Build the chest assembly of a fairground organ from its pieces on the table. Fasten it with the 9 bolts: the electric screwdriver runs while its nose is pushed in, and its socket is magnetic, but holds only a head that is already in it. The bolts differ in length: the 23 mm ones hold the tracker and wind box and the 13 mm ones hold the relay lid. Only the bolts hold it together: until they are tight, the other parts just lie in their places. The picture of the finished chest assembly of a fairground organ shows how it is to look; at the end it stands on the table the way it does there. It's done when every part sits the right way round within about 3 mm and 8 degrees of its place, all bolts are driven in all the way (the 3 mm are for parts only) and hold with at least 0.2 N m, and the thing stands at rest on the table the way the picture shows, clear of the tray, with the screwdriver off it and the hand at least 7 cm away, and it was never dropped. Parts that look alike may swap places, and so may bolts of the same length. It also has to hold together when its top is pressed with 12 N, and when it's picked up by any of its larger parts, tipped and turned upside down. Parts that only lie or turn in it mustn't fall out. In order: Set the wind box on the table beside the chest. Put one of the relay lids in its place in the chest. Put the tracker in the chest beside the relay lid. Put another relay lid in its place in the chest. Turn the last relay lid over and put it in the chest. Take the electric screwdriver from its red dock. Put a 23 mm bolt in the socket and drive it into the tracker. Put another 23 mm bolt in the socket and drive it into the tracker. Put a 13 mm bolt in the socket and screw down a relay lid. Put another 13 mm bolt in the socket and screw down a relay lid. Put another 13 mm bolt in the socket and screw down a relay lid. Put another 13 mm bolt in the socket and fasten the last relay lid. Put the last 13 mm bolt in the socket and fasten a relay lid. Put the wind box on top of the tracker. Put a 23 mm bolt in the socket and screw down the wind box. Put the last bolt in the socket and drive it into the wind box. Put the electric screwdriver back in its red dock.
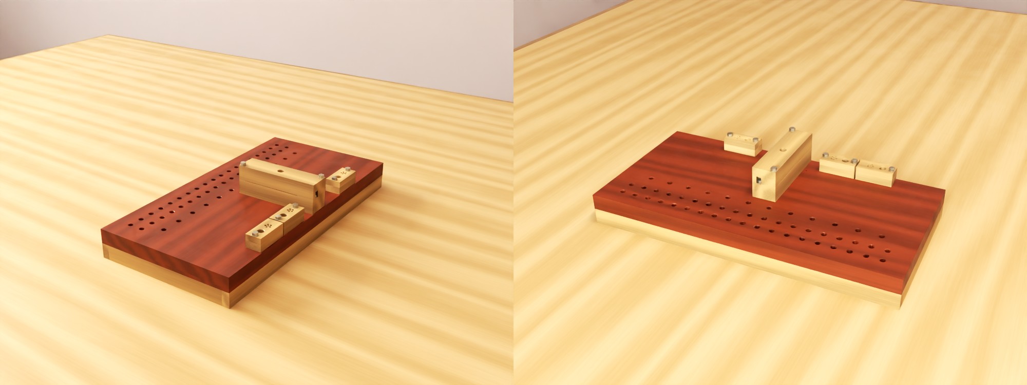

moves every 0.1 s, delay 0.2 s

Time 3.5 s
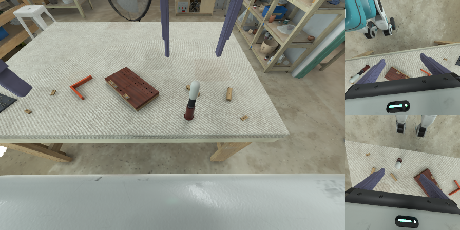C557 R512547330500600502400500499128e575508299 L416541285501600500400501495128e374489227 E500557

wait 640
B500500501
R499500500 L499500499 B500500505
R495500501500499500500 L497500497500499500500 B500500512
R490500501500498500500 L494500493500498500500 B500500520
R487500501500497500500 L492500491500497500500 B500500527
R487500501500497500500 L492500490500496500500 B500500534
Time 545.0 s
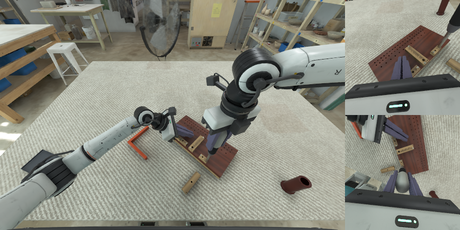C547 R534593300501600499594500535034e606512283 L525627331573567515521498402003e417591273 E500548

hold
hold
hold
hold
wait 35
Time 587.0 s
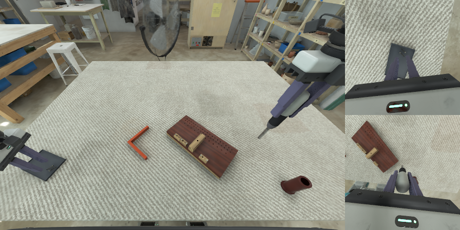C548 R581568313500600498600500501034e628516255 L365631293500600501514501401026e361534224 E500548

L500500500
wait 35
L500500500500500500495
L500501500
L500502500
L500504500
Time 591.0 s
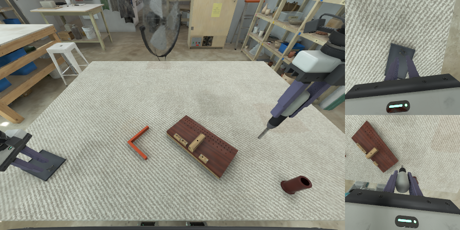C548 R581568313500600498600500501034e628516255 L365632293500600501514501401026e361534224 E500548

L500505500
L500505500501501500500
L500505500
L500505499
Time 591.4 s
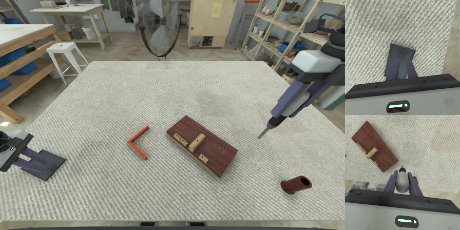C548 R581568313500600498600500501034e628516255 L365633293500600501514501401021e361535225 E500548

L500506499
L500508499
L500508500
L501506500
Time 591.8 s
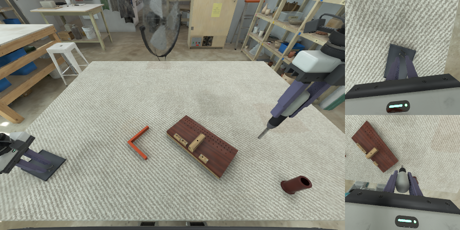C548 R581568313500600498600500501034e628516255 L365636293500600501513501401021e361535225 E500548

L501504500
hold
hold
L500501500500500500479
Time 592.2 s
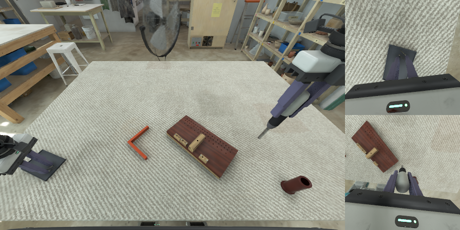C548 R581568313500600498600500501034e628516255 L365638293500600501513501401021e361536226 E500548

hold
hold
hold
hold
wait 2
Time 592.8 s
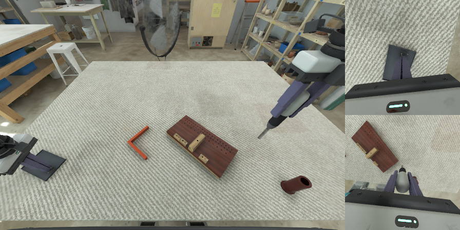C547 R581568313500600498600500501034e628516255 L365638293500600501513501401002e361536226 E500548

hold
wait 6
R498499500
R494500500500499501500 L500499500
R487500500500498503500 L500495500
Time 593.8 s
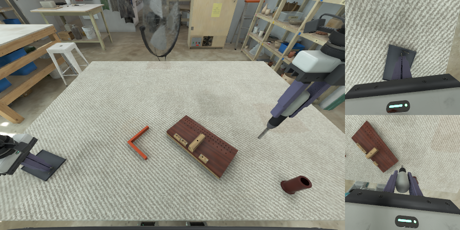C548 R581568313500600498600500501034e628516255 L365638293500600501513501401002e361536226 E500548

R478501500500497507500e498497503 L499489500
R468502500500496509500 L500484500
R460503500500495511500 L503482500500500499500
R455504499500494513500 L508482501500500498500
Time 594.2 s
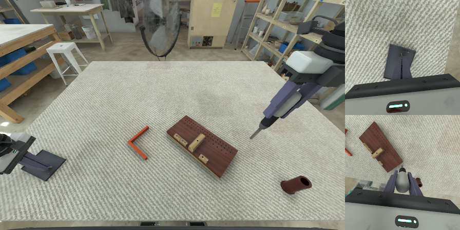C548 R574569313493600498600507504034e627515256 L365635293500600502513502401002e361535225 E500548

R453504499501493514500 L519485503500501496500
R452503499501494514500e494500510 L529488504500500494500
R452503499501494513500 L538491505500500492500
R453503499502494513500 L543493506500500490500
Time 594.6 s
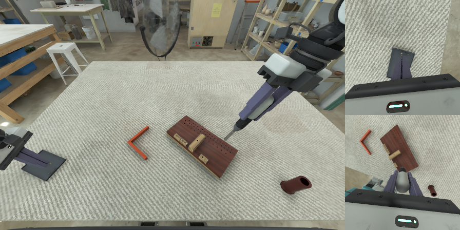C548 R554571312475597496596525514034e625516261 L371628294504600502512501401002e361533223 E500548

R453502499502494514500 L548494507501500489500
R453501499502494514500 L550495507501500489500
R453502500503494514500 L549496506500500490500
R454503500503495514500e492506514 L548495506501500490500
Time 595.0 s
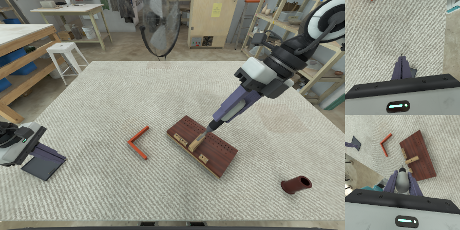C548 R534573311457590495587543523034e622517266 L391624297518598503513501401002e361534225 E500548

R457504499502496512500 L548495506501500489500
R461505498502496510500 L548495504501501489500
R468507498502497508500 L548495504501501490500
R477507498502498506500 L547494504501500490500
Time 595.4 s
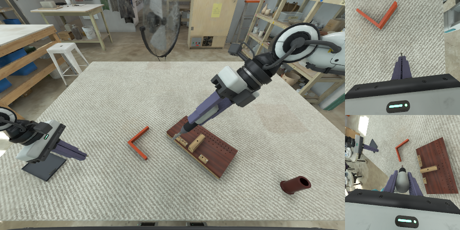C547 R514576311442581494576557530034e618520273 L413623299533594504513499401002e361538230 E500548

R487506499 L548493504501500490500
R494504500 L549493506501500490500e503507517
L548494506501500490500
R500500500 L547494506501500490500
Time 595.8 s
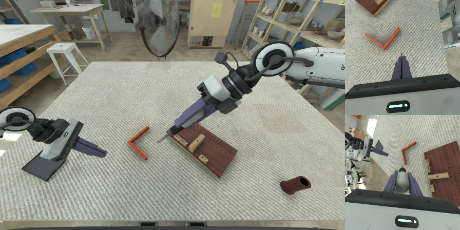C548 R505579310437577494571561534034e615523278 L434620301546589505512499401002e362542235 E500548

L547494505501500489500
L547493506501500489500
L547493507501500490500
L546493507501500490500
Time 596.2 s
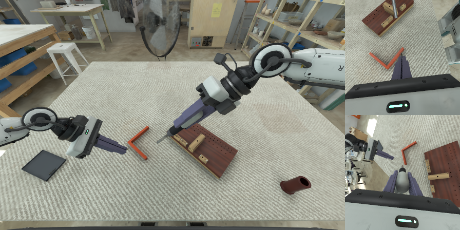C548 R505579310437577494571561534034e615523278 L455616304559580506512498401002e365546244 E500548

L542494505501500491500e510511519
L535495504501500492500
L525496503501500494500
L515498502
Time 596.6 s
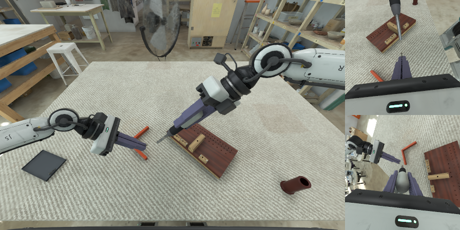C548 R505579310437577494571561534034e615523278 L474613307570571506511498401002e369553253 E500548

hold
L501500500500500499500
L500500500
hold
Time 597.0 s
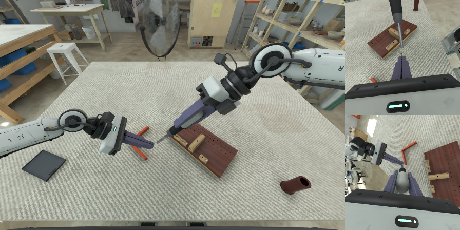C548 R505579310437577494571561534034e615523278 L480613308573568507511498401002e372555257 E500548

hold
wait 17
R498501501
R496502502
R495503503
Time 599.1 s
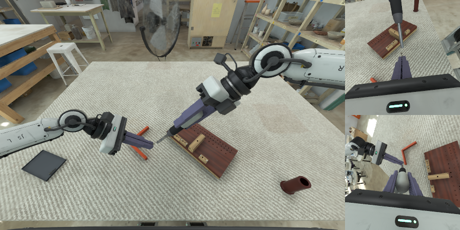C548 R505579310437577494571561534034e615523278 L480613308573568507511498401002e371555256 E500548

R494503502
R495503501 L500499500
R496503501
R497502500
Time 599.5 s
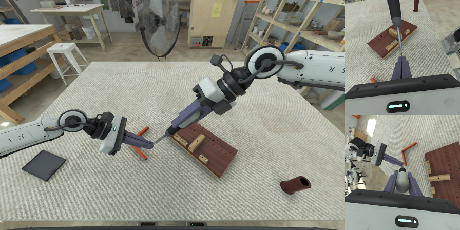C548 R503581311437577494571561534034e613524280 L480613308573568507511498401002e371555256 E500548

R498501499
hold
hold
hold
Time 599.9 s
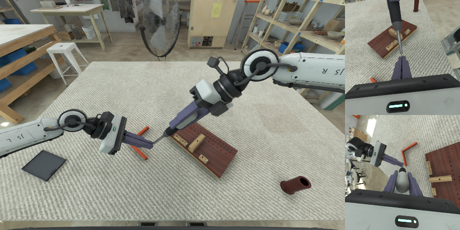C548 R501582311437577494571561534034e612524281 L480612308573568507511498401002e371555256 E500548

R500500500
hold
hold
R500499500
hold
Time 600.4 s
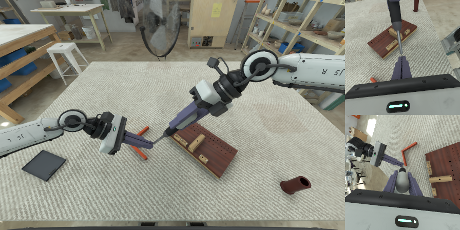C548 R501582311437577494571561534034e612524281 L480612308573568507511498401002e371555256 E500548

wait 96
L500500500500500500514
hold
hold
hold
hold
hold
hold
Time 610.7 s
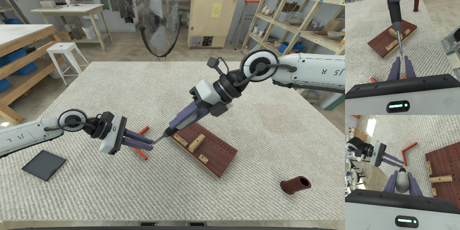C548 R501582311437577494571561534034e612524281 L480612308573568507511498401016e371555257 E500548

R501498500 L499499500
R502497500 L497498500
R503495501 L495495500
R505494500500500499500 L493494499
R507494500500500497500 L489494498500500501500
R510494500501500493500 L483495496501501503500
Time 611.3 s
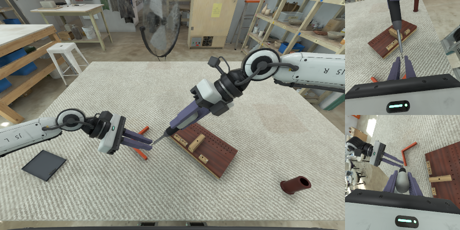C548 R502581311437577494571561534034e612524281 L479611308573568507511498401016e371554256 E500548

R515494500501500485500e489475503 L474498495502502505500
R519494500501500479500 L466501495502503507504
R522494500502500474500 L459505494503504509500
R524495499502500472500 L456508494503505511510
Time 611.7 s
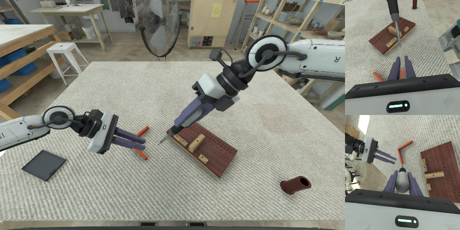C548 R507579311447585495579552534034e610518281 L471609307570571507510500400016e368551251 E500548

R523497500502500474500 L454510492503505512500
R520500500501500478500 L453510493503505511521
R514504500501500484500 L453510492502506511500
R508507501501500491500 L453509492502506511500
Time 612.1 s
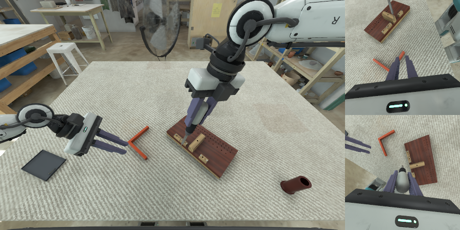C548 R517577311484599497592516535034e598504285 L452613304559581506503506400026e364545242 E500548

R504507500501500496500 L452508492502506511500
R502504499500500499500 L452508493502506511500
L452508493502506511500
R500500501 L451508494502506511505
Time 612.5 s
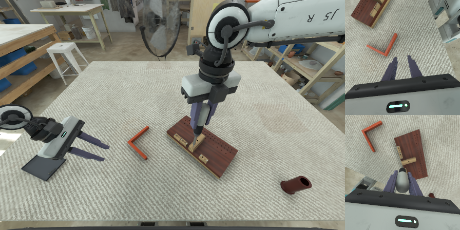C548 R521580312500600499594500535034e591501287 L431617300546589505493509401037e362540234 E500548

L452508494501506511500
R500499500 L453507494501506512500
L454506493501506512500
L453506492500506511497
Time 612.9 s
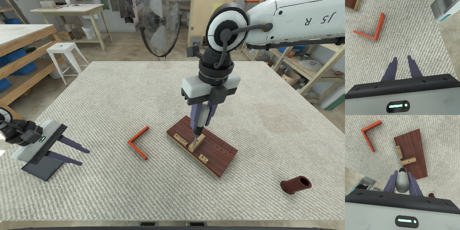C548 R521580312500600498594500535034e591501287 L409621297531595504482510402038e361536228 E500548

L453506493500506511500
L454507493500506511500
L458509493500506511500
L463510494500505509500
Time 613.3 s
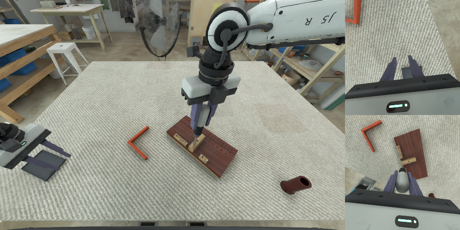C548 R521580312500600498594500535034e591501287 L388624293515599502472507404042e361533223 E500548

L473512496500503507500
L483513498500502505500
L492511499
L497507499
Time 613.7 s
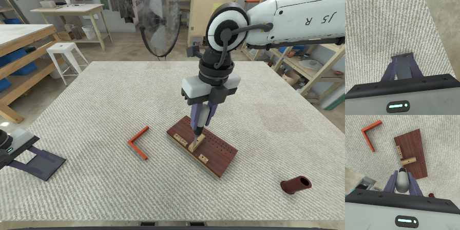C548 R521580312500600498594500535034e591501287 L372629290502600501464502407039e361532222 E500548

hold
L500501500
hold
hold
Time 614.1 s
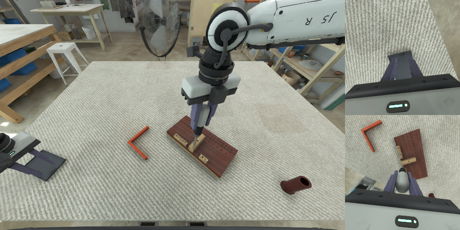C548 R521580312500600498594500535034e591501287 L370632290500600501463501407039e361533223 E500548

hold
hold
hold
hold
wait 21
